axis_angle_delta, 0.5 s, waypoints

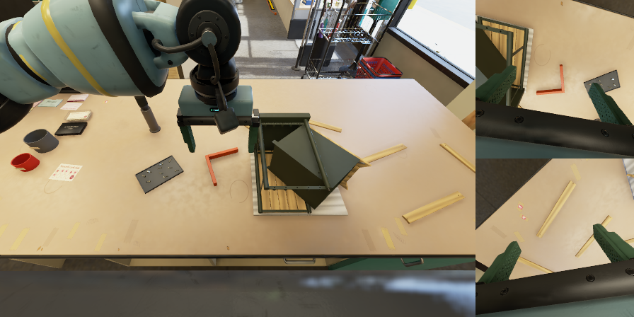R 367 -645 285, 10 10 -99, 40 91 13, 110. L 430 33 290, 0 0 -100, 0 100 0, 110. Base. Head 0 52. Camera 177 0 570, 62 0 -79, 0 -100 0

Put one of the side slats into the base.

right position: 2.1 0.1 -0.4; rotation: -0.16 0.52 0.84 4.2
left position: 0.1 -0.1 0.2; rotation: -0.11 -0.99 -0.08 0.2
head: -0.2 -0.2
